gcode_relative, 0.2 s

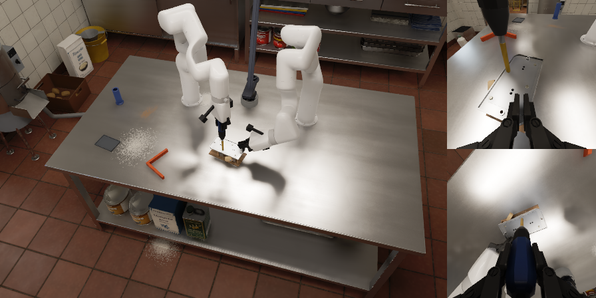R 435 -28 1004, 2 -1 -100, -61 -79 0, 32. L 393 64 840, 10 -88 -47, -99 -11 0, 6. Camera 1519 353 2156, -62 -22 -76, -28 96 -4

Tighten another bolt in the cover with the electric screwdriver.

T1 G91 G1 X-1.0 Y-1.4 Z-0.3 A0.0 B0.0 C0.0 S0.6
T2 G91 G1 X0.0 Y0.0 Z0.0 A0.0 B0.0 C0.0 S8.1
